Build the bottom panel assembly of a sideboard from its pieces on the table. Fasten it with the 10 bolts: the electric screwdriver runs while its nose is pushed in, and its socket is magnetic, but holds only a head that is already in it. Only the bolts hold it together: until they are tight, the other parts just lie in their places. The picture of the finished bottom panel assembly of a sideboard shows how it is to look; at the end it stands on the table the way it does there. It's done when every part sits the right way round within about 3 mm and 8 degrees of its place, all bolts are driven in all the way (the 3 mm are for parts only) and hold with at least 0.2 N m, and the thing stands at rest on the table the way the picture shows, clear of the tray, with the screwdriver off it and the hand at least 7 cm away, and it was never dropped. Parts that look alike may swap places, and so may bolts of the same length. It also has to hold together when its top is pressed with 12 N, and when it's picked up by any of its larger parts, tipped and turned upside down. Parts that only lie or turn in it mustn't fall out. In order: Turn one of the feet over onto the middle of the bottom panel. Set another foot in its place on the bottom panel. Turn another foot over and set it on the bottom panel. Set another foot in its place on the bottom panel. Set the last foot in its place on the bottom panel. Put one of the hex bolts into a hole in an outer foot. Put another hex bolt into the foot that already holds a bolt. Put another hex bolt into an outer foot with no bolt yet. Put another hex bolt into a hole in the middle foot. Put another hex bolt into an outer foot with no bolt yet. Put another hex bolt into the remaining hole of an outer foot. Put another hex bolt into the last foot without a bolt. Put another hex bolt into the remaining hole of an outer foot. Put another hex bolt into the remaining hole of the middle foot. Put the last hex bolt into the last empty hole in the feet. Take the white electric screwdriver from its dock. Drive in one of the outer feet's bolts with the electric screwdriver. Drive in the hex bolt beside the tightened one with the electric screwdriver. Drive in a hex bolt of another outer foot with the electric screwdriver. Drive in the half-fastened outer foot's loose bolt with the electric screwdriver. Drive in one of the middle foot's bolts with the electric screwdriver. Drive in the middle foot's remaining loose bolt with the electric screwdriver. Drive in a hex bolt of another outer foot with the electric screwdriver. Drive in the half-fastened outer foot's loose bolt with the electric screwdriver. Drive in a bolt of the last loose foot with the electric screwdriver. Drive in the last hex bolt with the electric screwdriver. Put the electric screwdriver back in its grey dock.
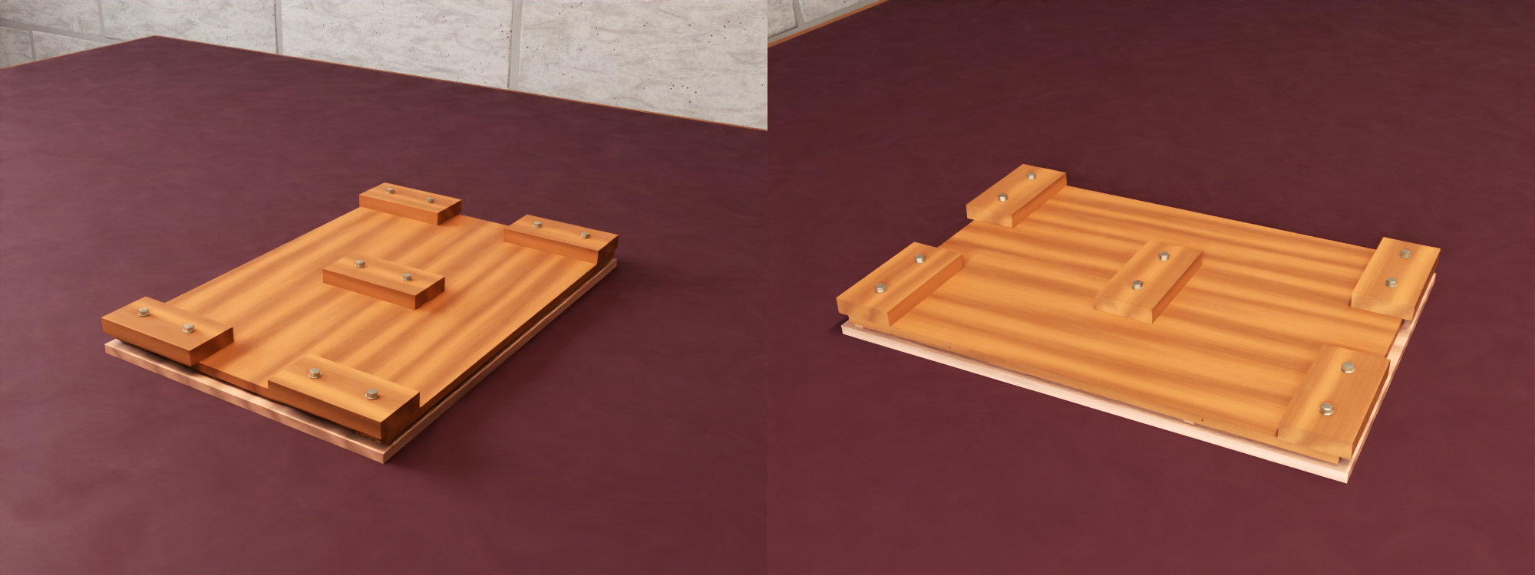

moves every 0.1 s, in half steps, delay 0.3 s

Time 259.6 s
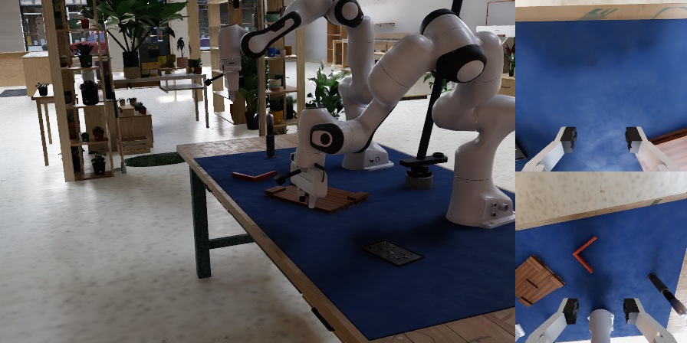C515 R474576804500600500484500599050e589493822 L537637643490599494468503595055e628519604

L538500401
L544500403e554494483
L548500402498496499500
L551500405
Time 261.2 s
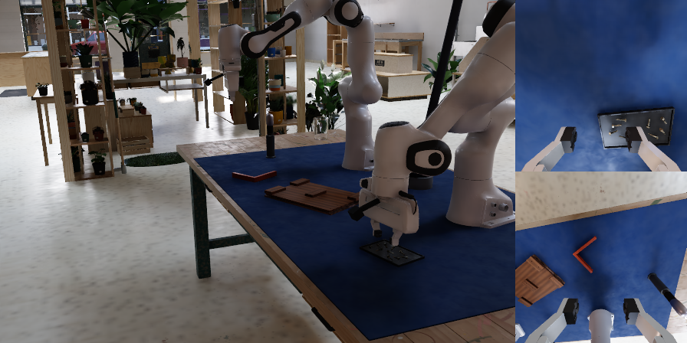C515 R474576804500600500484500599050e589493822 L582636568493599492460505591055e671513598

L597502453501494498500
L599500460501492498500
L599498464501492498500
L600500469501492498500
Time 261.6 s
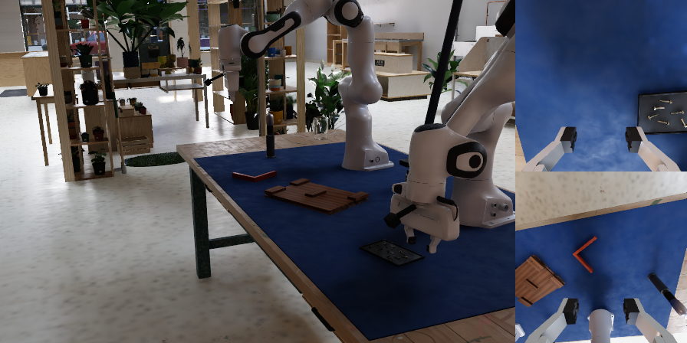C515 R474576804500600500484500599050e589493822 L601636555495600492457505590055e682512601

L601502473501490498500
L603502480501488498500
L605502487501488498500e537494535
L605502494503486499500
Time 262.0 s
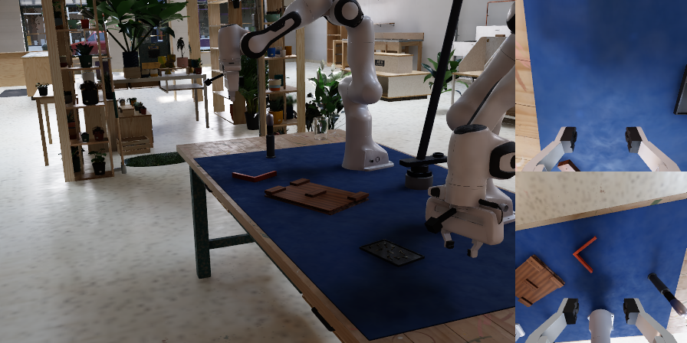C515 R474576804500600500484500599050e589493822 L622636548496600492452505588055e690510607

L605504500503484499500
L604504508503482499500
L605506519504480499500
L601510526505476497500
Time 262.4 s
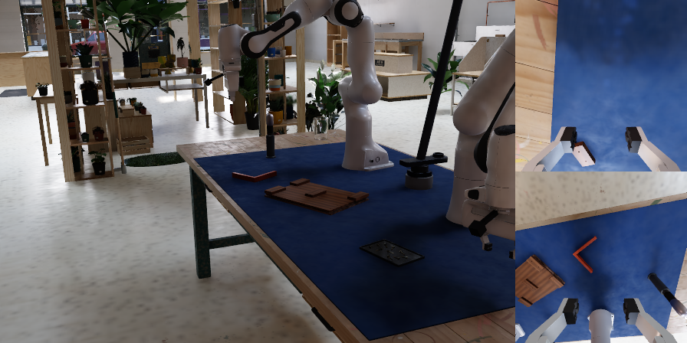C515 R474576804500600500484500599050e589493822 L644637545497600493445504583055e698509614

L597512531505472497500
L585510536506470500500
L569508533506472500500e512494529
L550508527504478499500
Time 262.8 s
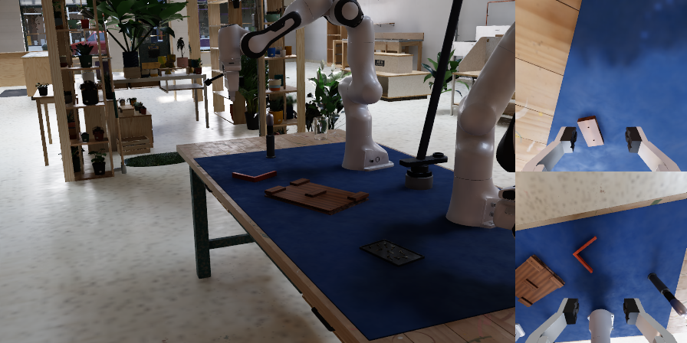C515 R474576804500600500484500599050e589493822 L665638548499600495433503574055e702506623

L532506517503484499500
L518504510503490499500
L507502504
hold
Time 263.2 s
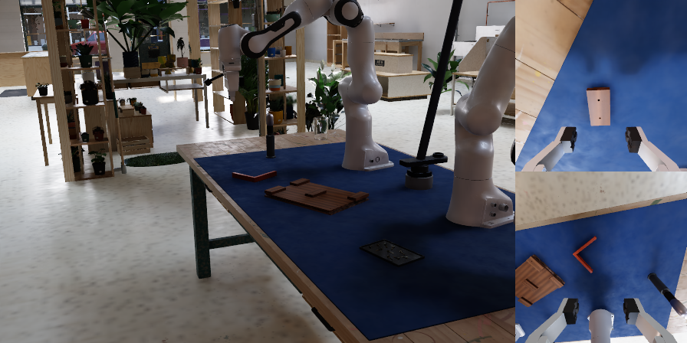C515 R474576804500600500484500599050e589493822 L680640555499600499420500560055e704505629

hold
hold
hold
hold
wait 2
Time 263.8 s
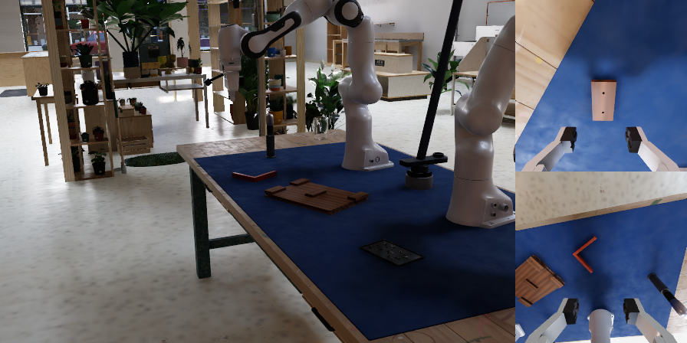C515 R474576804500600500484500599050e589493822 L683641556500600500417500556055e704504629

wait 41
L500502500
L500508500
L497518501
L496528501
L496534501500502500500
L496538499
L497538501
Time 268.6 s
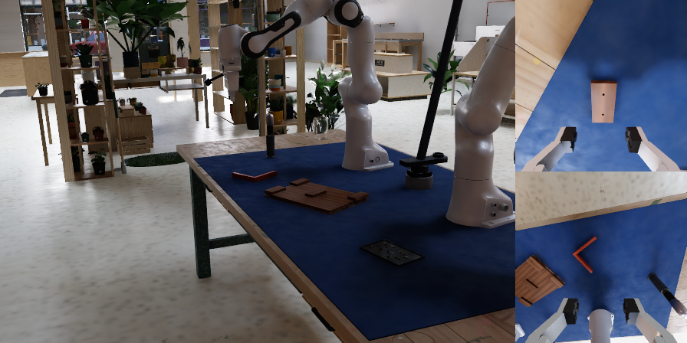C515 R474576804500600500484500599050e589493822 L683642556500600500417500556055e705506628

L498532499
L500526500
L500518500
L499512502
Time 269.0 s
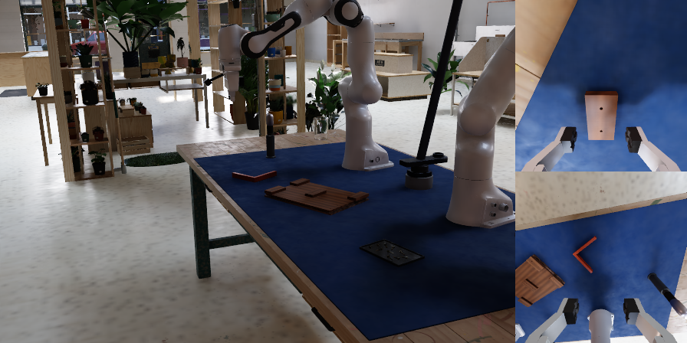C515 R474576804500600500484500599050e589493822 L682650556500600500418500557055e708511622

L500506500
L500504500
hold
hold
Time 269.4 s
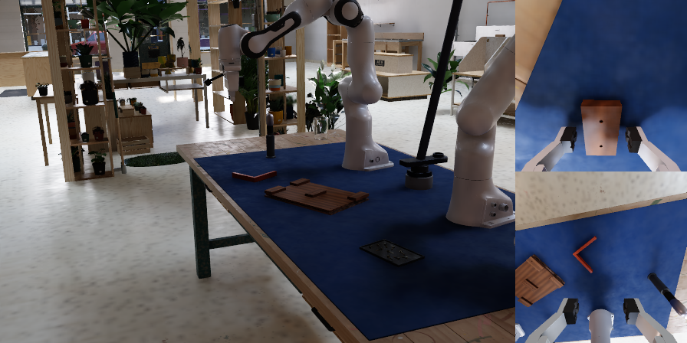C515 R474576804500600500484500599050e589493822 L682654556500600500418500557055e710514619

L500500500500500500494
hold
hold
L500500500500500500494
hold
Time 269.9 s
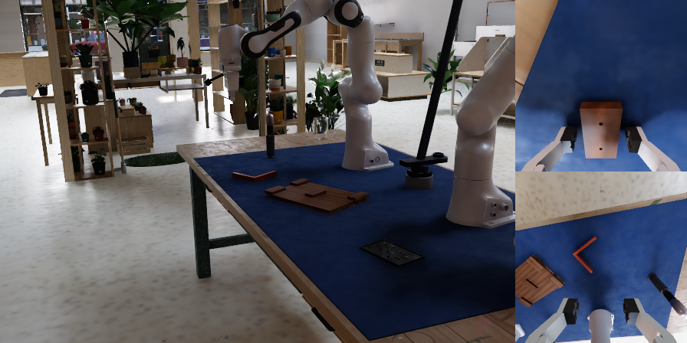C515 R474576804500600500484500599050e589493822 L682655556500600500418500557055e710514618

L500500500500500500494
hold
L500500500500500500494
hold
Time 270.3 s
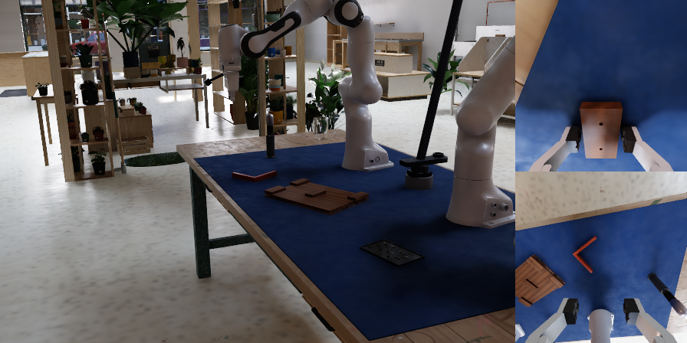C515 R474576804500600500484500599050e589493822 L682655556500600500418500557045e710514618

L500500500500500500494
hold
L500500500500500500494
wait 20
L500498500
L500492500
L496486501
L485480500
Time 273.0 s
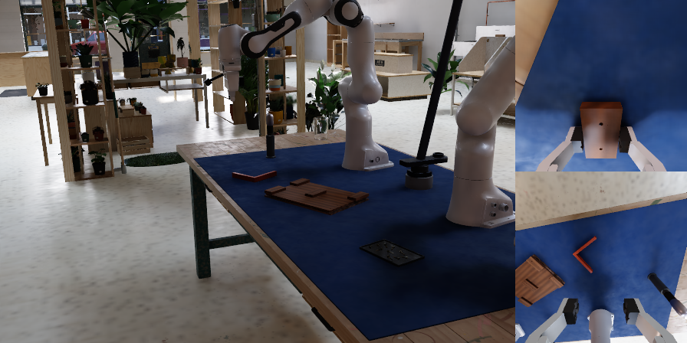C515 R474576804500600500484500599050e589493822 L682655556500600500418500557036e710514618

L470476497500502500500
L451474495500504500500e480484502
L432478497500504500500
L411486501500504500500
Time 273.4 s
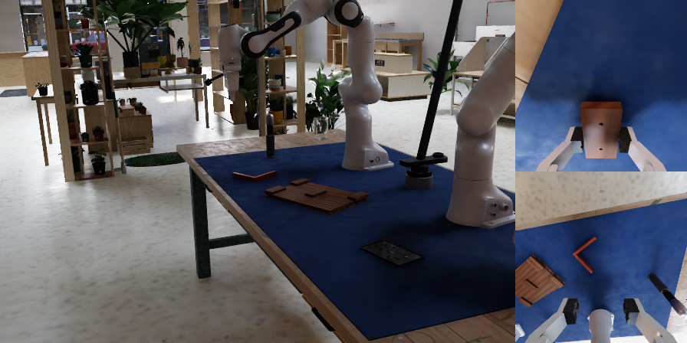C515 R474576804500600500484500599050e589493822 L681652556500600500418500557036e709512619

L398490503500504500500
L391494507500506500500
L391494514e470504469
L393496520499504502500
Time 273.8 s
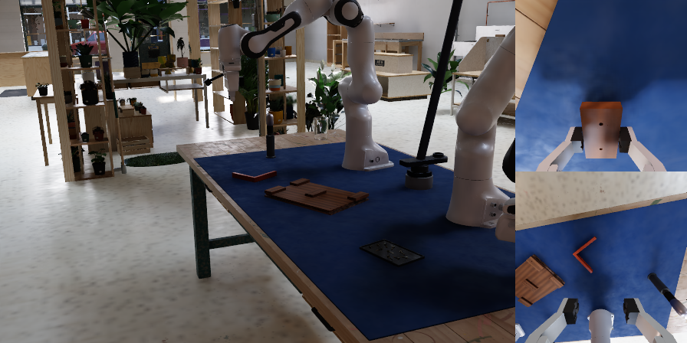C515 R474576804500600500484500599050e589493822 L667648556500600500419500559036e703509618

L397496526499504502500
L396496530501504503500
L397496534502504501500
L399496541
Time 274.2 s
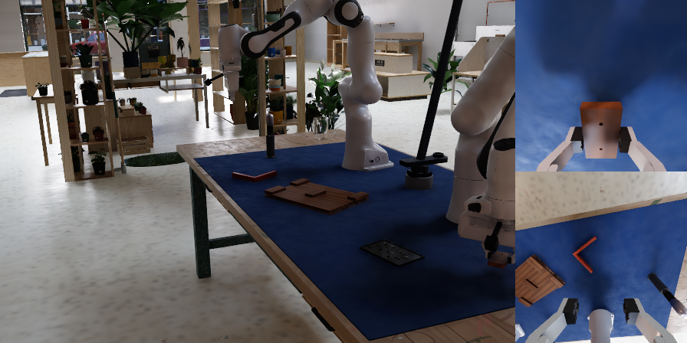C515 R474576804500600500484500599050e589493822 L644647558500600500421501561036e696509612

L400496550500504500500
L407496556e458502480
L410496559499504502500
L412496564
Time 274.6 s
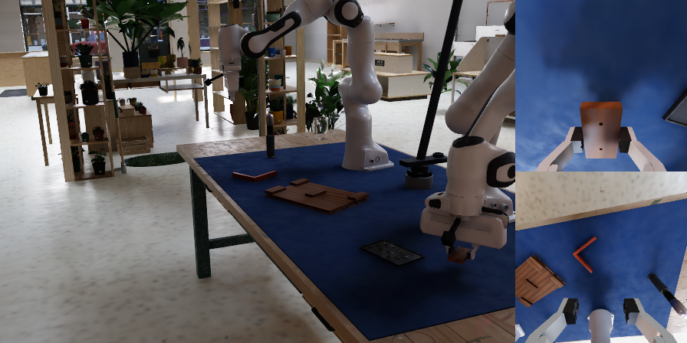C515 R474576804500600500484500599050e589493822 L623646565500600500422500563036e686510606

L417496570
L421498576502504501500e454504487
L426496581
L431496585e454504494
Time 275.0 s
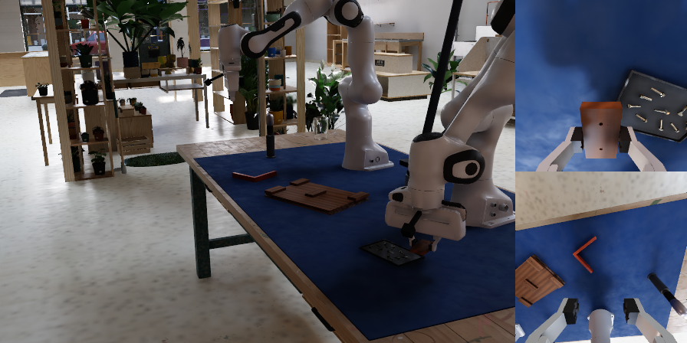C515 R474576804500600500484500599050e589493822 L603645578500600500423500564036e677510603

L436496589500502500500
L440496590500504500500
L445496594e451504501
L451496596
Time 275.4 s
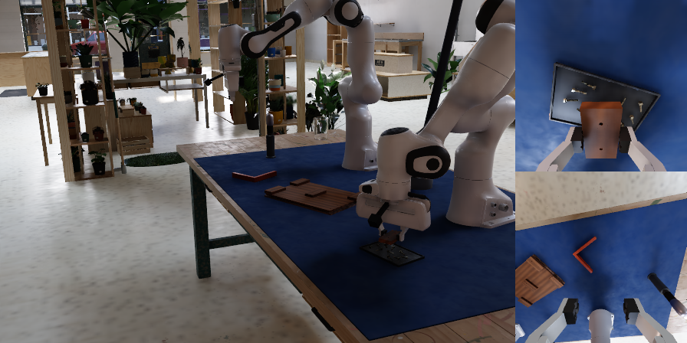C515 R474576804500600500484500599050e589493822 L588644595500600500424500565036e666510601

L458496600501504503500
L463496604
L470498606500504500500
L474496607500504500500e450506511
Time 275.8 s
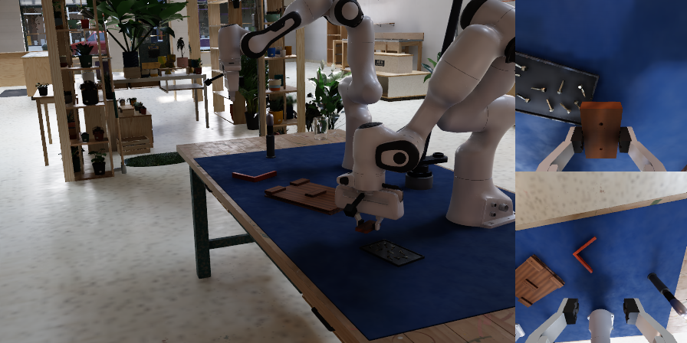C515 R474576804500600500484500599050e589493822 L576644614500600500425500566036e655511601

L481496607502504501500
L487496607502504501500
L495494608
L502492606500506500500
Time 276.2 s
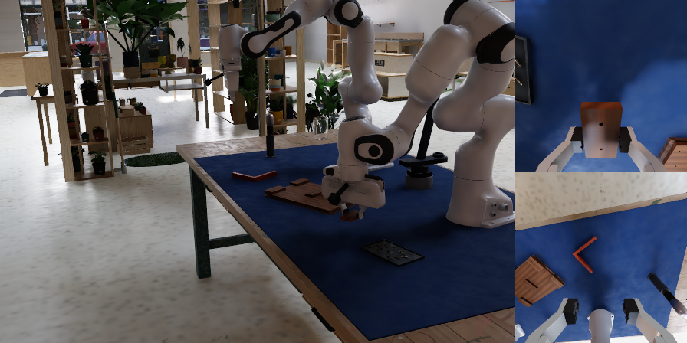C515 R474576804500600500484500599050e589493822 L569643636500600499427500568036e644511605

L505494596
L507494582502504501500e470504516
L508496561502504501500
L506496540
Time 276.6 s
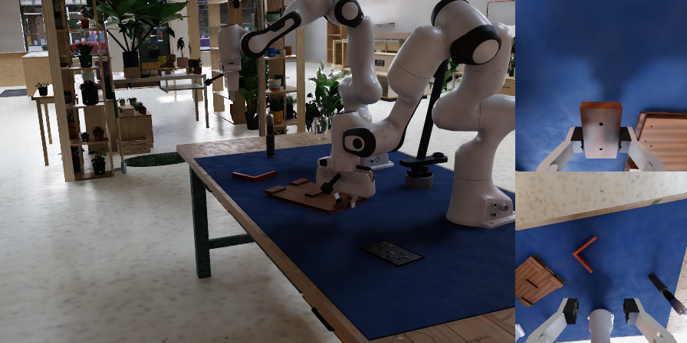C515 R474576804500600500484500599050e589493822 L568642659500600500429500570036e635511610

L503498522
hold
L499500502
hold
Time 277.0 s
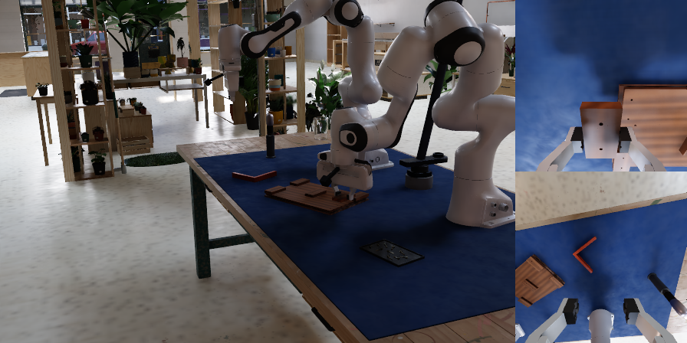C515 R474576804500600500484500599050e589493822 L569641672499600500430500572036e630511613

L500500500
hold
hold
hold
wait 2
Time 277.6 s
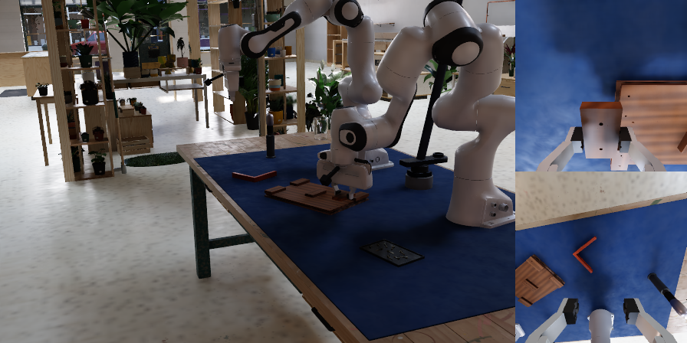C515 R474576804500600500484500599050e589493822 L569641673499600500430500572036e629511613

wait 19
L497502503
L491504510
L481510519
L472518529
L471524531498500499500
L477526526
L484528516
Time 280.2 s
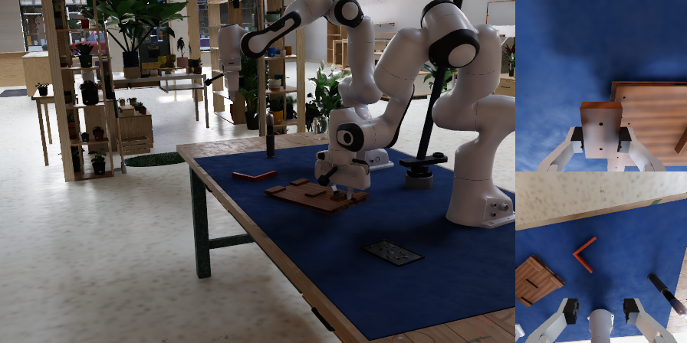C515 R474576804500600500484500599050e589493822 L567642675500600500430500572036e626513614

L494526506
L499520502
L501514503
L500508500
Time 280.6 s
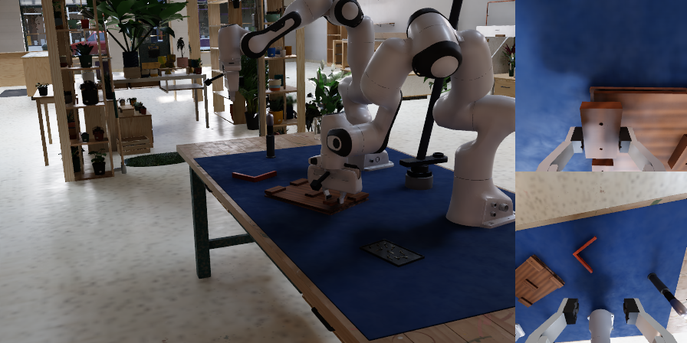C515 R474576804500600500484500599050e589493822 L562648681500600499430501572036e617519615

L500504500
hold
hold
hold
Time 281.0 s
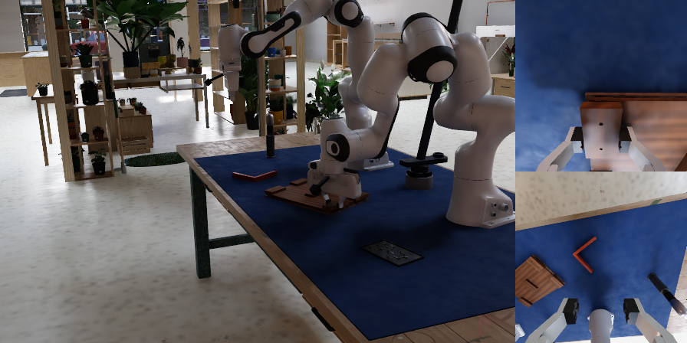C515 R474576804500600500484500599050e589493822 L562651681500600499430500572036e615521615

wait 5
L501502498500500500514
hold
hold
hold
L499500502
hold
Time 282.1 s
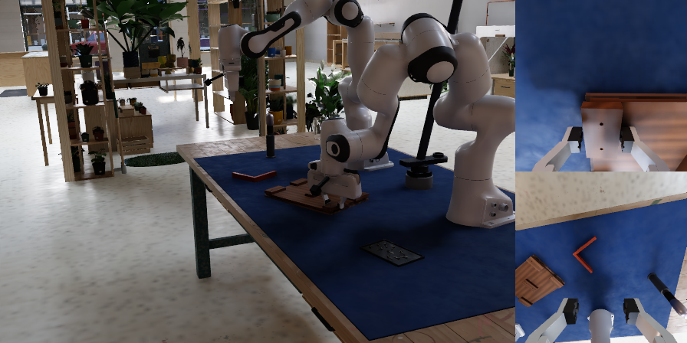C515 R474576804500600500484500599050e589493822 L562651681500600500430500572048e615521615

hold
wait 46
L499500502501500503500
L499500502503500503500
hold
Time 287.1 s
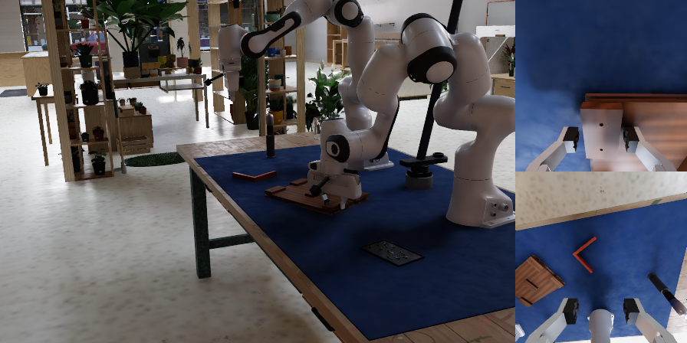C515 R474576804500600500484500599050e589493822 L562651681500600500430500572050e615521615

L500500500502500501500
L502500501502500501494
hold
L500500500502500501494
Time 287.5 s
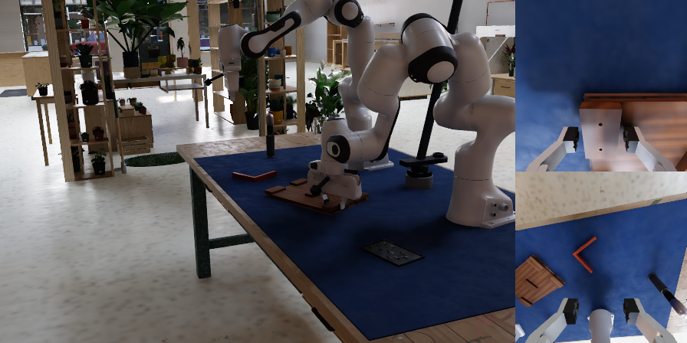C515 R474576804500600500484500599050e589493822 L562651681498600501430498572050e615521615

L500500500500500500494
L500500500500500500494
L499500502500500500494
hold
